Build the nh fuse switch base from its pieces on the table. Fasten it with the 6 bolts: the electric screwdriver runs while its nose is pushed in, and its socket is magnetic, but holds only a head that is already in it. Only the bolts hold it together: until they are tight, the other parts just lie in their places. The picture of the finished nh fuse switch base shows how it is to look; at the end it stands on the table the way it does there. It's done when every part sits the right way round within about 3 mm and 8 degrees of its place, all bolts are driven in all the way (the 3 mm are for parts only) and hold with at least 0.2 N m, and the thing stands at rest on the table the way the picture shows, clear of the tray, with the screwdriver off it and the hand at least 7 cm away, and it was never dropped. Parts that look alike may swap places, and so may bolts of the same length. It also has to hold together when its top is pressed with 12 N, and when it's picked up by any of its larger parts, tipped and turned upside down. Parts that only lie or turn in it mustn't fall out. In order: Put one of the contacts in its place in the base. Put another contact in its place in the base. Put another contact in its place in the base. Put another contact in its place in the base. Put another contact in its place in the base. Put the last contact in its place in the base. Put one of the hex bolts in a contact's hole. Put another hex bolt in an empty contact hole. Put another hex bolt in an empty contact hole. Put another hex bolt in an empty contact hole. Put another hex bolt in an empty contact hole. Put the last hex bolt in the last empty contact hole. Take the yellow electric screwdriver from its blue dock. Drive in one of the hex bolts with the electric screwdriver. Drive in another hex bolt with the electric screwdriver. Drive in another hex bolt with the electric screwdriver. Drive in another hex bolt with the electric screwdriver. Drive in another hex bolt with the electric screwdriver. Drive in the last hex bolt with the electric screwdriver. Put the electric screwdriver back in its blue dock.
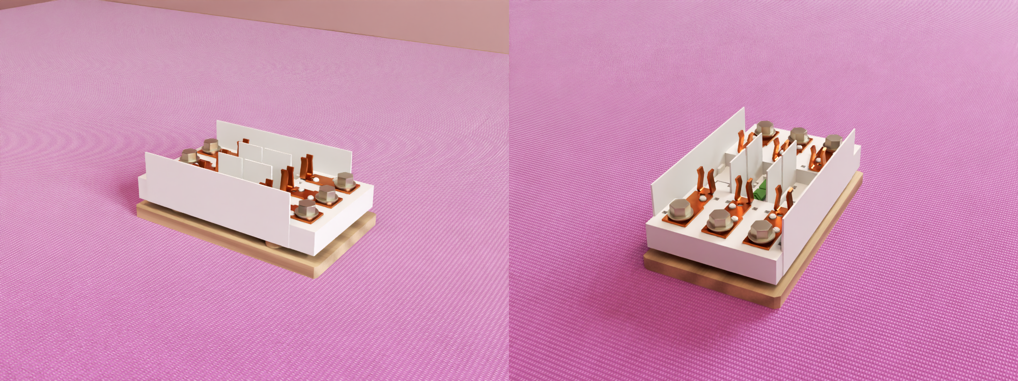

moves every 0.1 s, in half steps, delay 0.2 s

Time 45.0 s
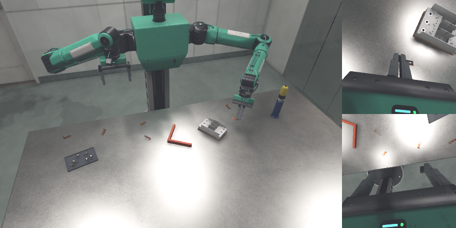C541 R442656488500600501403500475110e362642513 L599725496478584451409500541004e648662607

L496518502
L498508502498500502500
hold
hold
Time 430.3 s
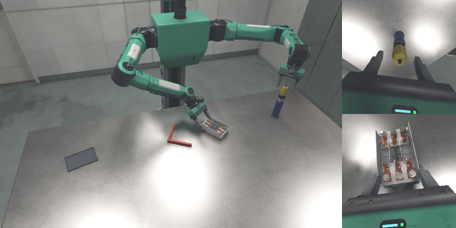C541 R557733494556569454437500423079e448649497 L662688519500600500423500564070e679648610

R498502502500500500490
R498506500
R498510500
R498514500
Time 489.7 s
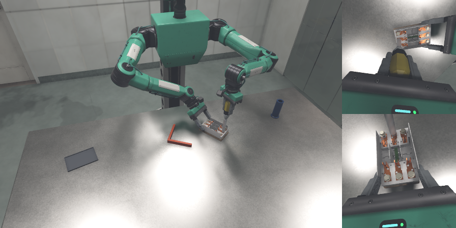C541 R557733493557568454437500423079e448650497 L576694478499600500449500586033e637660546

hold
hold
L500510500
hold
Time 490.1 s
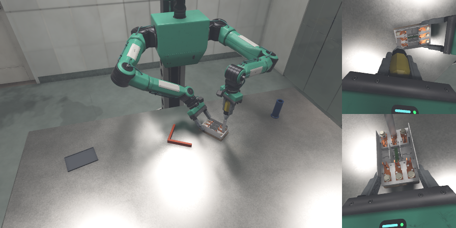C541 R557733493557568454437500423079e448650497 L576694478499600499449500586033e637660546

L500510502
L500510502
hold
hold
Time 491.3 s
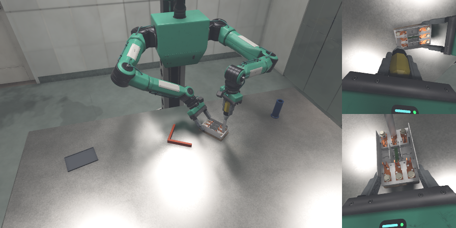C541 R557733493557568454437500423079e448650497 L576695478499600499449500586033e637661546

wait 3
Le452614497
hold
L500510500e478556503
L500500500e504494502
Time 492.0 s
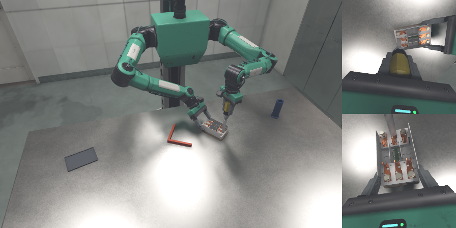C541 R557733493557568454437500423079e448650497 L576694478499600499449500586033e634667546

L500494502e508482501
L500486502e508478499
L500482502e506476498
L500474502e506472496
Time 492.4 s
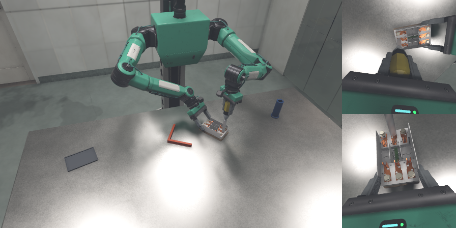C541 R557733493557568454437500423079e448649497 L576694478499600500449500586033e633671546

L500472504e506470496
L502474504e508472499
L511478513e520470507
L519488523e531470516
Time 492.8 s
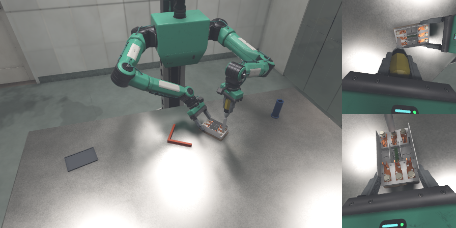C541 R557733493557568454437500423079e448649497 L576690478499600500449500586033e634665545

L519496523e531476518
L513506517e521486513
L505508510
hold
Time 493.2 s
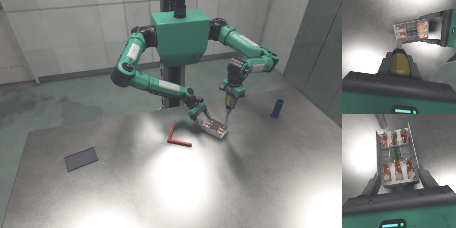C541 R557733493557568454437500423079e448649497 L579688482499600499449500586033e639660548

hold
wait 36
L500500500
L500504500500500498500
L500508500
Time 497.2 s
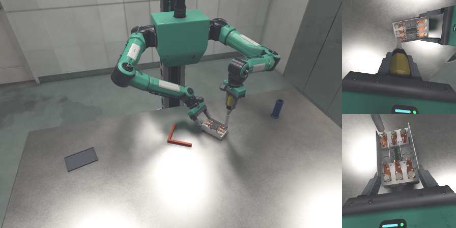C541 R557733493557568454437500423079e448649497 L580689483499600500449499586033e641660549

L500510500
L500510502
L500510502
hold
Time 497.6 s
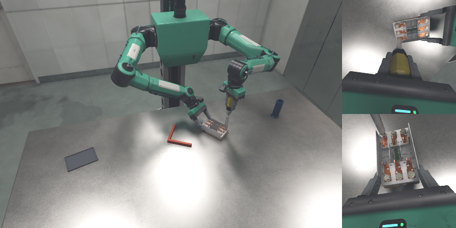C541 R557733493557568454437500423079e448649497 L580691482499600500449500586033e641661549

L500508500
hold
L500508502
L500508502
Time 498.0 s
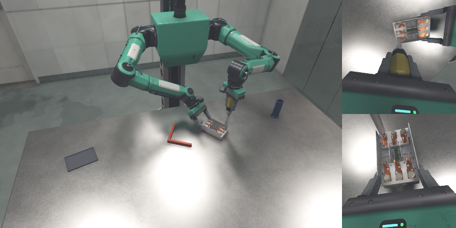C541 R557733493557568454437500423079e448649497 L580692483499600500449500586033e641661549

L500510502
hold
L500504502
L500506502
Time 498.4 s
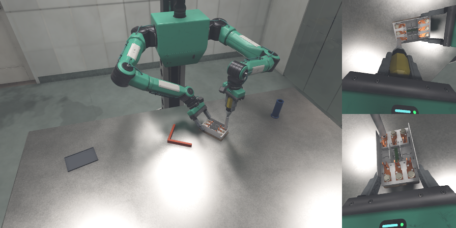C541 R557733493557568454437500423079e448649497 L580693483500600500449500586033e641662549

L500508502
L500508500
L500508500
hold
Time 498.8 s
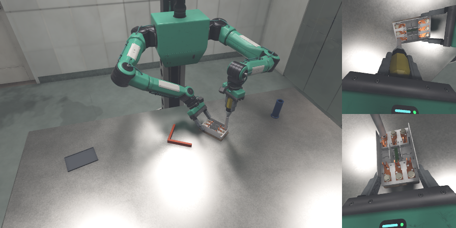C541 R557733493557568454437500423079e448649497 L580693483500600500449500586033e641662549

L500508502
L500508502
L500510502
hold
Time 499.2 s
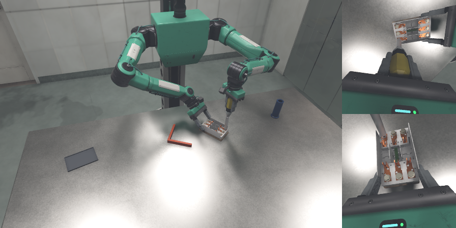C541 R557733493557568454437500423079e448649497 L580693483500600500449500586033e641662549

hold
hold
L500508500
hold
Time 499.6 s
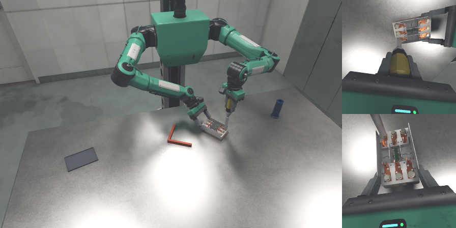C541 R557733493557568454437500423079e448649497 L580694483500600500449500586033e641662550

L500508502
L500508502
hold
L500508500
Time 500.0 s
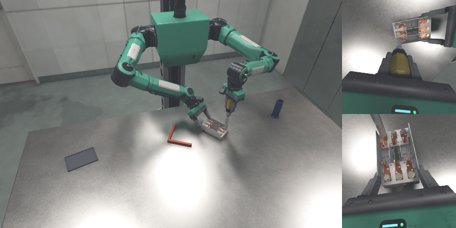C541 R557733493557568454437500423079e448649497 L580694483500600500449500586033e641662549

L500510500
hold
hold
hold
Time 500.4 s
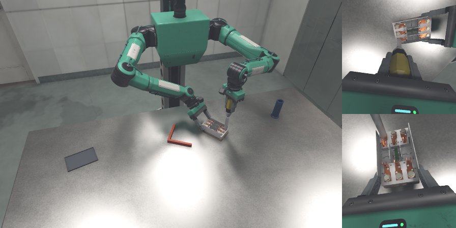C541 R557733493557568454437500423079e448649497 L580694482500600500449500586033e641663550

L500508502
hold
hold
L500508500
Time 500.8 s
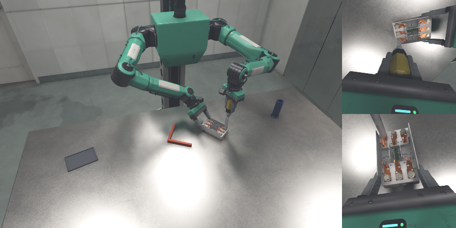C541 R557733493557568454437500423079e448649497 L580695483500600500449500586033e641663550

hold
hold
hold
hold
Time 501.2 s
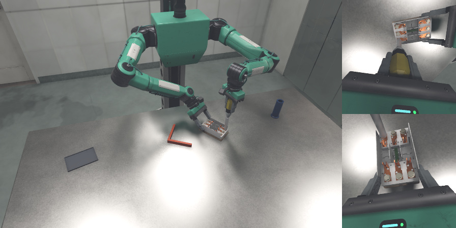C541 R557733493557568454437500423079e448649497 L580695482499600500449500586033e641663550

hold
hold
Le458600497
hold
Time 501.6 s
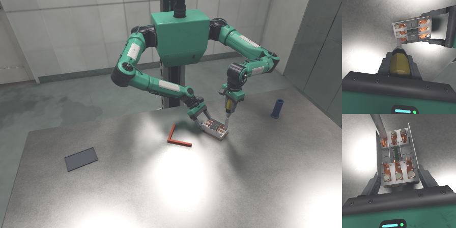C541 R557733493557568454437500423079e448649497 L580695483500600500449500586033e641663550

hold
hold
hold
hold
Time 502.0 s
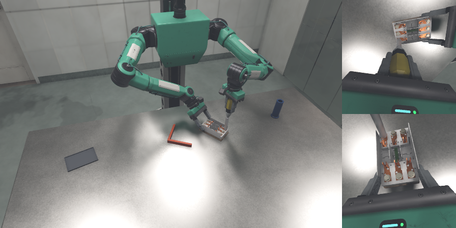C541 R557733493557568454437500423079e448649497 L580695483499600500448500585033e635675549

hold
hold
hold
hold
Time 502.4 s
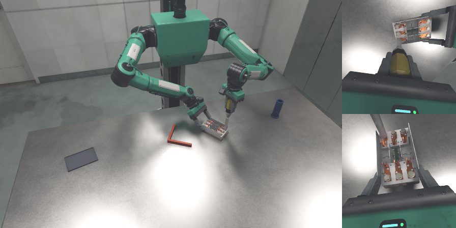C541 R557733493557568454437500423079e448649497 L580695483500600500449500586033e635675549

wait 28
L500504502
L500498502e506488500
L500488500e512472499
L500478500e514458497
